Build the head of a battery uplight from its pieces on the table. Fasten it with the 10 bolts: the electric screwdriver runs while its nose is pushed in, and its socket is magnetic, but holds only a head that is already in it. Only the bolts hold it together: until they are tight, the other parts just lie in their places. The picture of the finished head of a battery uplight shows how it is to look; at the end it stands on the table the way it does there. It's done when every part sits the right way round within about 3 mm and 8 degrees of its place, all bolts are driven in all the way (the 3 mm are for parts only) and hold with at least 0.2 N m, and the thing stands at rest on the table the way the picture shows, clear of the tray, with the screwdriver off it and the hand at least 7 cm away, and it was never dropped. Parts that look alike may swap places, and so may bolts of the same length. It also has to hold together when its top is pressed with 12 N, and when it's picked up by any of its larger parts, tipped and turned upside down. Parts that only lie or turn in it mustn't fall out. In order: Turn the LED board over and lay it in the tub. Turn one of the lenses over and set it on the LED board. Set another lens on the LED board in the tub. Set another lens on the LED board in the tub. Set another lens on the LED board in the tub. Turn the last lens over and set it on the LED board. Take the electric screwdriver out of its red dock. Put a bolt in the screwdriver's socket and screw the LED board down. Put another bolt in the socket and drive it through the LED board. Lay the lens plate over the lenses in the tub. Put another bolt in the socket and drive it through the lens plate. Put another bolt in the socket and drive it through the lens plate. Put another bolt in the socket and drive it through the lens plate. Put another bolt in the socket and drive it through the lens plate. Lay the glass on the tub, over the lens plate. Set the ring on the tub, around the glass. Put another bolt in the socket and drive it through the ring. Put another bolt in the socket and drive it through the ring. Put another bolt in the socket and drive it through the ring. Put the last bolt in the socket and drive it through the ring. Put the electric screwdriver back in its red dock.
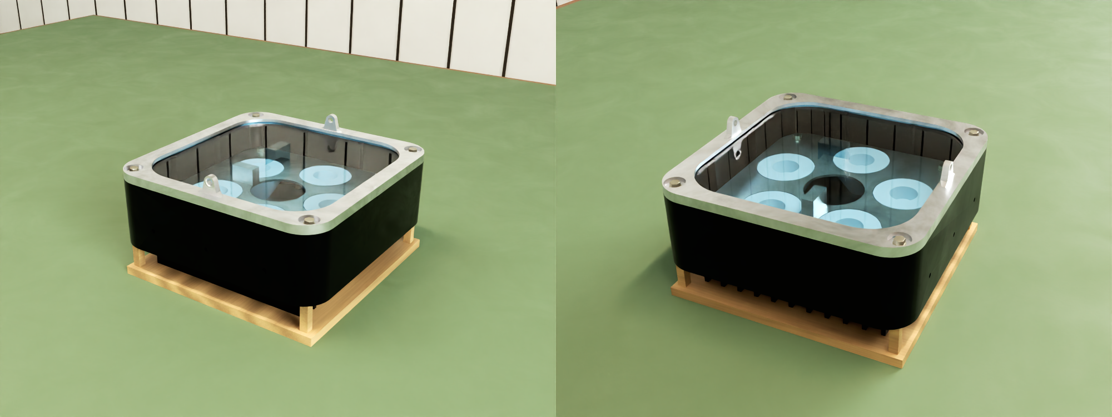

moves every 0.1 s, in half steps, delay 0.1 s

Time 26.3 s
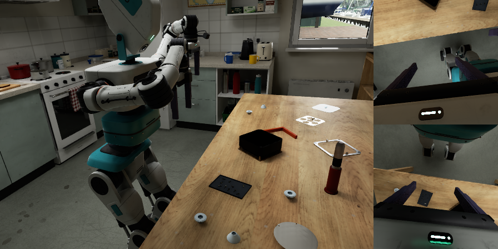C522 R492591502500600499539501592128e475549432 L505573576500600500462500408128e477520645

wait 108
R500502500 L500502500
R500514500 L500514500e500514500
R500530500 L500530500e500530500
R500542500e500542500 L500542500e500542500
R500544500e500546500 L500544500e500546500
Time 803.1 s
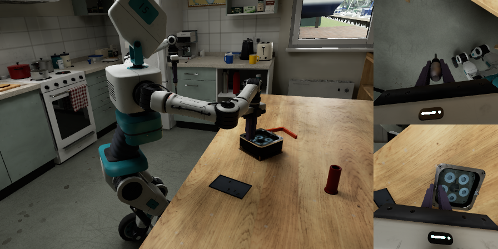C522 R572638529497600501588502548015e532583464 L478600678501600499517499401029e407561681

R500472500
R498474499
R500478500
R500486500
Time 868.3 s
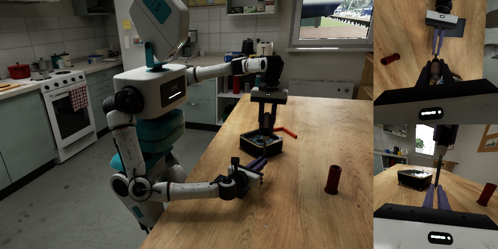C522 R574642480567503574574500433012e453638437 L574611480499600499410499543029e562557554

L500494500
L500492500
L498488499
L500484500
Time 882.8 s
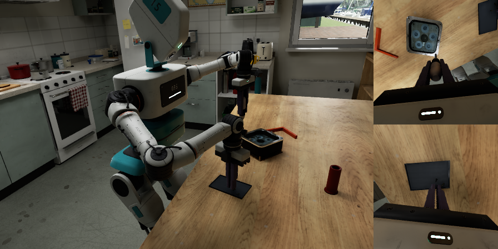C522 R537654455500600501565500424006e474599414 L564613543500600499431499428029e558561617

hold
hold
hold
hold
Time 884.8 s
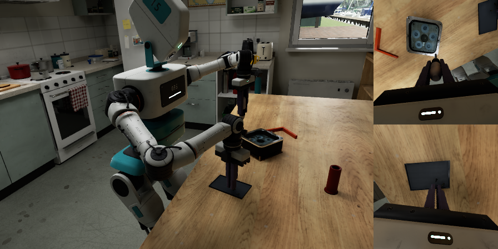C522 R537654455500600501565500424006e474599414 L564613543500600499431499428029e558561617

hold
R502502501
R503506504500504500500 L500506500
R503512504500508500500 L500508500
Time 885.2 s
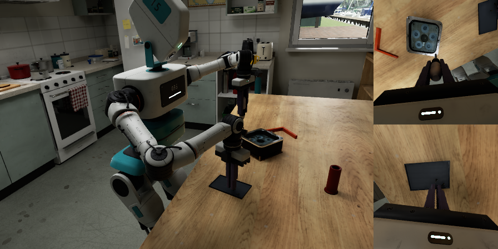C522 R537655455500600501564500424006e475599414 L564613543500600499431499428029e558561617

R503518506500510500500
R505524507500510500500 L500508500
R504522505500508500500
R502516501
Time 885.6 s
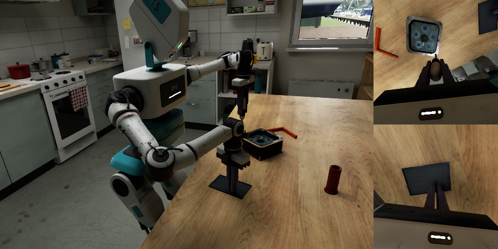C522 R537659456500600501559501419006e475602415 L564613543499600500431499428029e558561617

R502510501 L500508500
R502506501 L499508502
hold
R501504498 L502508501
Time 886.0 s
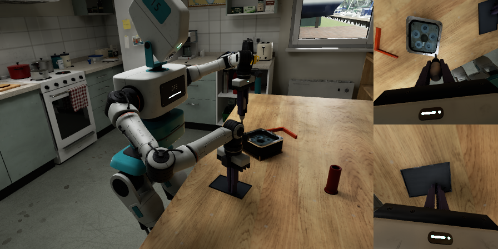C522 R538660456500600501559501419006e475602415 L564613543500600499431499428029e558561617

L502508501
hold
L500508500
hold
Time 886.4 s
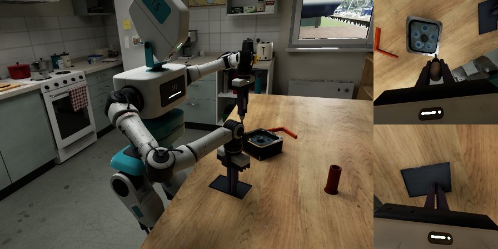C522 R538660456500600501559501419006e475602415 L564613543499600499431499428029e558561617

hold
hold
hold
hold
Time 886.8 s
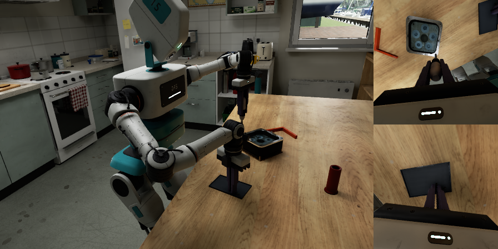C522 R538660456500600501559501419006e475602415 L564613543499600499431499428029e558561617

hold
hold
hold
hold
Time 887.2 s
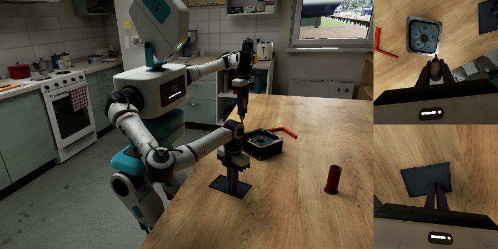C522 R538660456500600501559501419006e475602415 L564613543499600499431499428029e558561617

L499510502
L499512502e498496504
hold
L502508501
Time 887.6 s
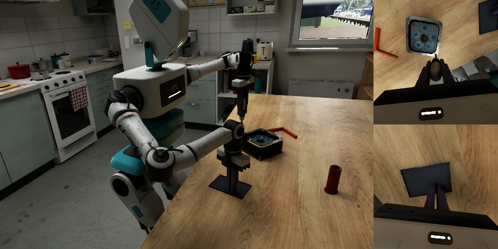C522 R538660456500600501559501419006e475602415 L564614543500600499431499428029e558560618

hold
hold
L500508500
hold
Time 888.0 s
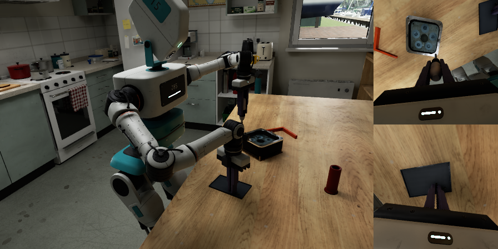C522 R538660456500600501559501419006e475602415 L564614543499600499432499427029e558560618

hold
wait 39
R501504498500500500494
L500506500
R500502500 L500502500
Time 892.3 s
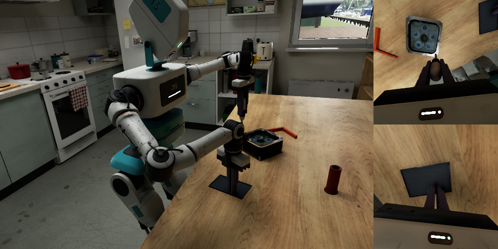C522 R538660456500600501559501419006e475602415 L564614543499600499431499428029e558560618

R500496500 L500496500
R504488500501500498500 L501490498
R509478505506500494500 L502480496
R517474511513498489500 L502466488
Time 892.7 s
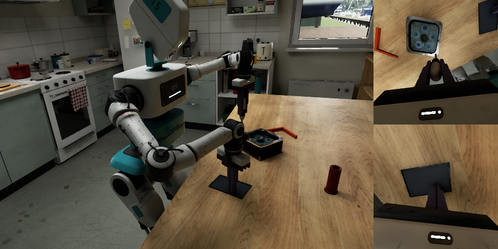C522 R538659457501600502559501419002e475601415 L564613543499600500431499428029e558559617

R528474520520496479500 L504464471
R539478528530494470500 L509470450
R550482534538494464500 L514476428
R557482538541492458500 L516482411
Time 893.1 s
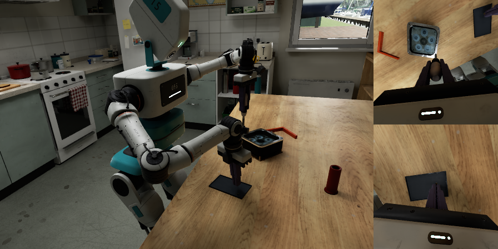C522 R545653461518596520562505422002e467603412 L566606535499600500431499428029e562555606

R560482537543492455500 L518488403
R557480538543494455500 L520492399e513480405
R557478538541494454500 L522496400
R557476538539494453500 L525494400
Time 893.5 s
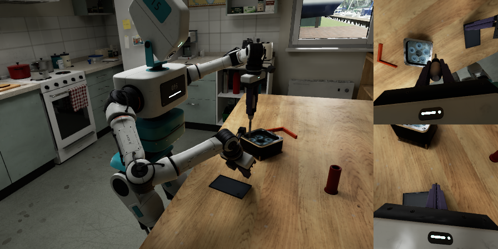C522 R557649469544575549568507427002e457613412 L570603513499600500431499428029e565551584

R555474537539496453500 L526494398
R550476534538498455500 L523494399499500497500
R542478527533498459500 L517496405
R534482521527498467500 L514500419
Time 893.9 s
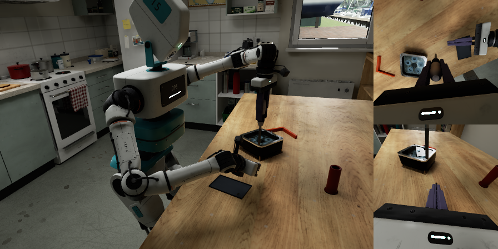C522 R569645477562540568573503431002e453625420 L575602491499600501431500428029e563550561

R524488515520500476500 L513502439
R515492510510500485500 L508502459e485494460
R506496506504500493500 L505502478
L502502492
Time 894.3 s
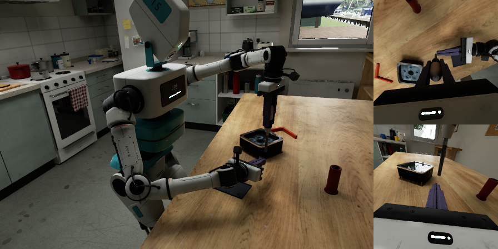C522 R574642479567521572573500432002e453630427 L576603479499600500431500428029e559550551

hold
hold
L500498500
hold
hold
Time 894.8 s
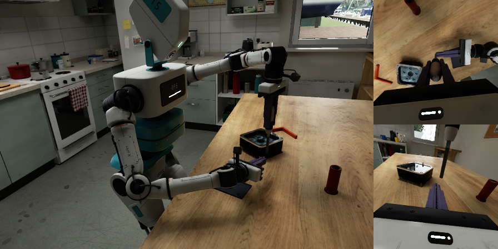C522 R573642479567521572573500432002e453630427 L577603479500600500431500428029e559550551

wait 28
L500500500
L496508503
L492516507
L488520509
L488518509
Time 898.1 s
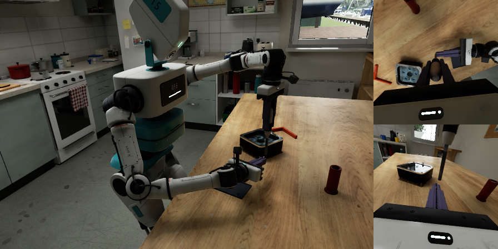C522 R573642479567521572573500432002e453630427 L575606480500600500431500428029e561552553

L493512505
R500498500 L497508501
L500506500
L500504500500504500500
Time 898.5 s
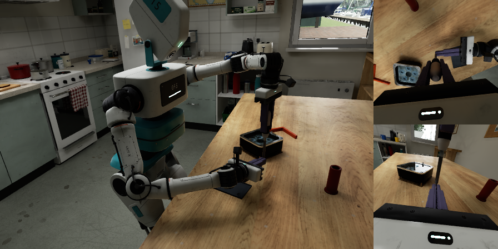C522 R573643479566521572573501432002e453630427 L574609480500600500431500428029e561553554

L500504500500534500500
L500504500500566500500
L500504500500580500500e500504500
R500496500 L500504500500584500500
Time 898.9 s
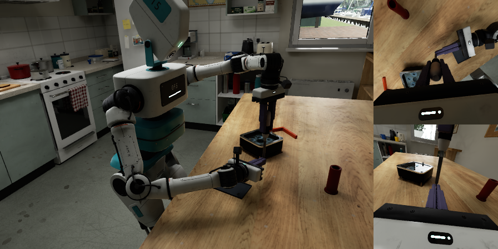C522 R573642479567521572573500432002e453630427 L574609480500600500408500461029e562554554

L500502500500584500500
L500502500500582500500
L499502502500582500500e502502501
L499502502500576500500
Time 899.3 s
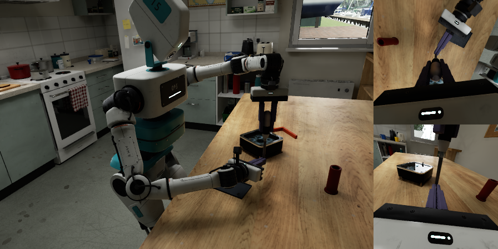C522 R573642479567521572573500432001e453630427 L574609480500600500403500523029e562555554

L502504501500546500500
L502510501500516500500
R502496501505500496500 L502512501
R502494501510500490500 L502512501
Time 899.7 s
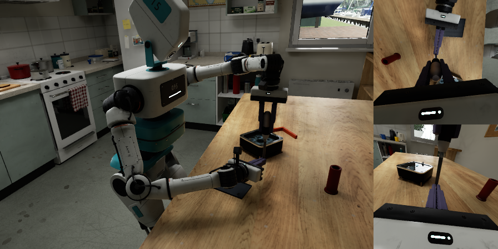C522 R574643479567520572573500432002e453631428 L574610480499600500410500543029e562556554

R501494503514500487500
R501494503514500487500 L500508500
R501494503513500489500 L500504500
R501494503512500491500 L500502500
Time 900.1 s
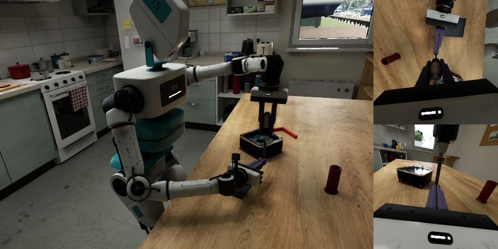C522 R574643480568508573573501432002e453635434 L574610480500600500410500543029e562556554

R499496502508500493500
R499496502
hold
hold
hold
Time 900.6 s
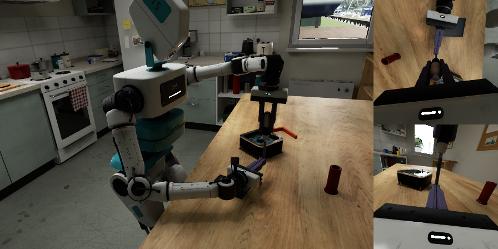C522 R574643480568504573573501432001e453637436 L574610480500600500410500543029e562556554

hold
hold
R500498500501498498514
R500498500501498498511
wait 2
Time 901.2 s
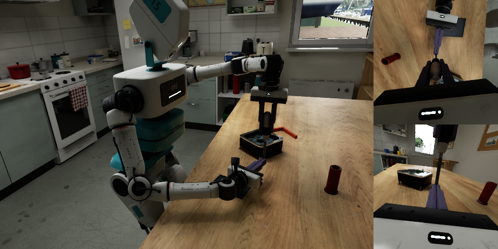C522 R574643480568504574574501432002e453637436 L574610480500600500410500543029e562556554

L500502500
hold
hold
L498494499
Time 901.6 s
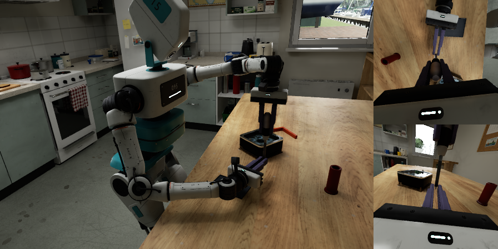C522 R574642480568503574574501432012e453637436 L574611480500600500410500543029e562556554

L498492499
L500486500
L500480500
L498474499
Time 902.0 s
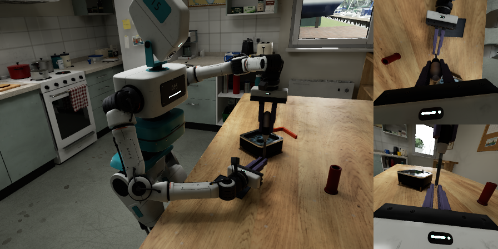C522 R574642480568503574574501432012e453637436 L574609480500600500410500543029e562555554

L498470499
L500472500
L499478502
L499484502
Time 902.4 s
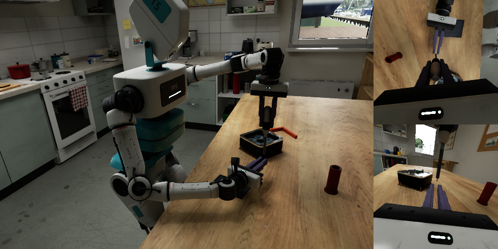C522 R574643480568503574574501432012e453637436 L574603480500600500410500543029e561553553

L501488503
hold
hold
L500498500
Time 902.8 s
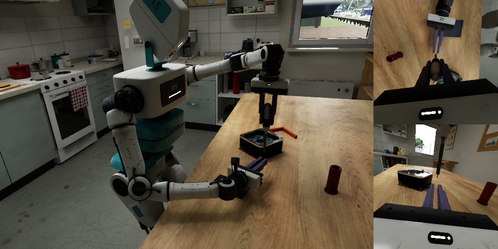C522 R574643480568503574574501432012e453637436 L574601481500600500410500543029e561552553

hold
hold
hold
hold
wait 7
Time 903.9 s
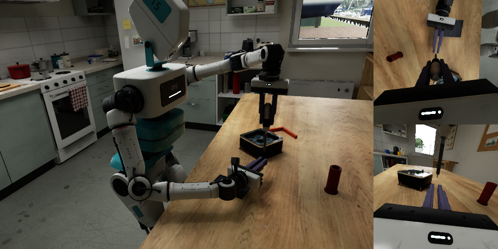C522 R574643480568503574574501432012e453637436 L574601481500600500410500543029e561552553

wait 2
R498500499499502502503 L499498502500498500500
R495502497496502507500 L501500510500488500500
R490504493493500512500 L505502521500476500500e506494522
R483506484489502524500 L510504540500456500500
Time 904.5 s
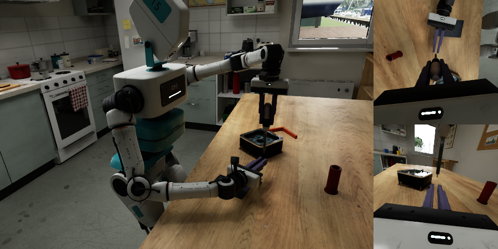C522 R573643479568507573573502432015e452635433 L574602482500600500407500537029e562552555

R473512479485504535494 L514504558500436500500
R464514474481504544500 L516506572499418502500
R459518471480506550493 L517508582501408503500e514500580
R456518467478510554500 L520512581501410503500
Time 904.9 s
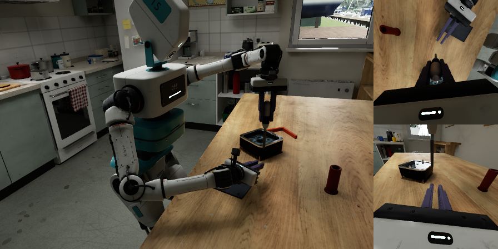C522 R567645474564535568569514429015e449622417 L578603495500600499401500485029e565552571

R455518465475512555500 L517512573502416501500
R455516462473514554500 L513514557502432501500
R453514461474516552494 L509514541502452501500
R453512461472518551500 L504512522502472501500
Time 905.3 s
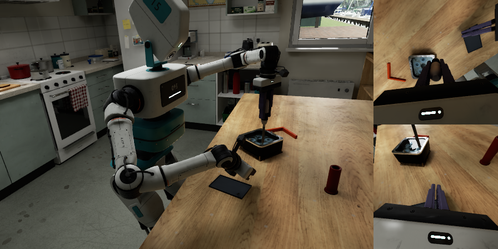C522 R557648467549569552553524419000e454608408 L581606510499600499425499434029e566554584

R453510461469520549500 L502510508500488500500
R453510461468522546500
R453510461468522546500 L500500500
R454510466468522542500
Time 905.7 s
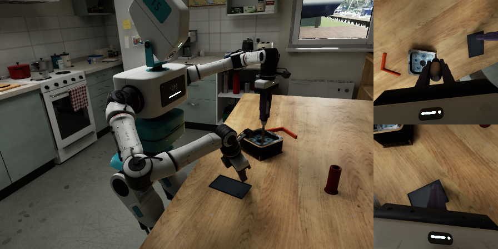C522 R546650458526593527531519407000e464600408 L582608512499600499431499427029e566555585

R458508468468520538500
R466510475475516530500
R476512480481512522500
R485512490489506512500
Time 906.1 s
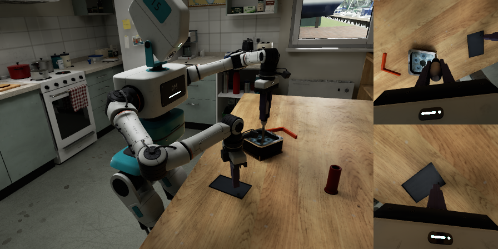C522 R538652451504600505514504401000e473596411 L582608512499600499431499428029e566555585

R493510496494502506500
hold
hold
hold
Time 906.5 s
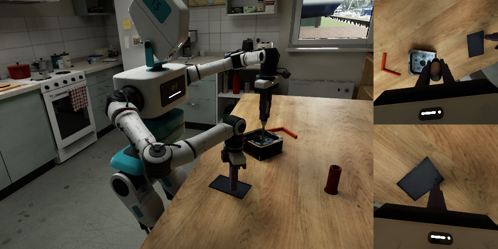C522 R537654450500600500512500401000e474596412 L582608512499600499431499428029e566555585

hold
hold
hold
hold
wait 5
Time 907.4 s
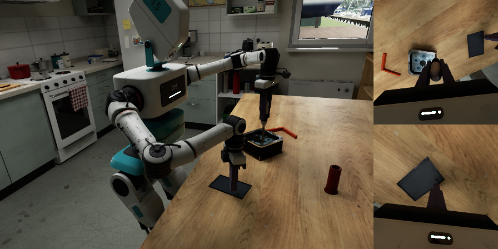C522 R537654450500600501512501401000e474596412 L582608512499600499431499428029e566555585

hold
hold
hold
hold
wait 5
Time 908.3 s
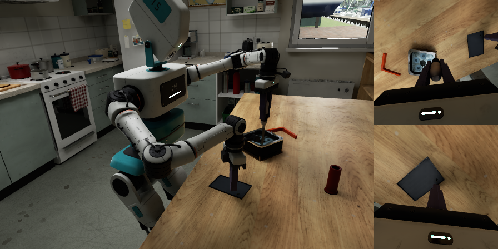C522 R537654450500600501512501401000e474596412 L582608512499600499431499428029e566555585

hold
hold
hold
hold
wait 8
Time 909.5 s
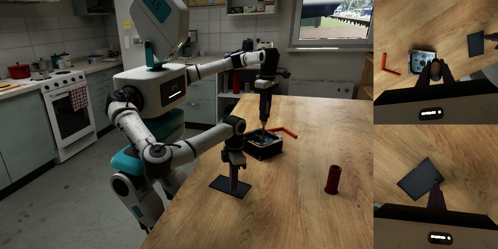C522 R537654450500600501512501401000e474596412 L582608512499600499431499428029e566555585

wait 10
R503502499 L498502504
R507506499500502500500 L493508510
R512510499 L494510511
R516512500 L497510505e499498506
R515514497500502500500 L500508500
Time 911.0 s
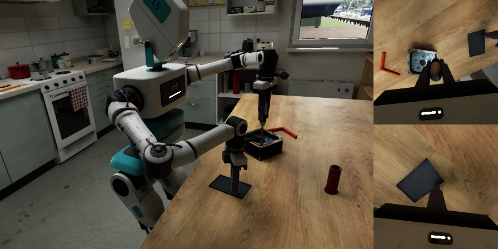C522 R539655450500600501511501401000e475597413 L581610514499600499431499428029e566555587

R513514498 L501506498
R509512500501500498500 L500508500
R506508501 L498508499
R504506502 L498506499
